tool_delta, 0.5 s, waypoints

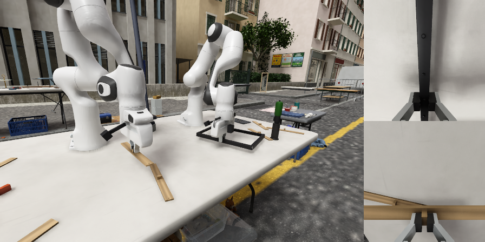R -164 254 587, 0 100 -1, -61 0 79, 7. L 215 314 861, 0 100 0, 61 0 79, 11. Camera 355, 0 25 97, 100 -2 0

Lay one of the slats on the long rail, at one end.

R500500500500500500493 L600331500499501552489
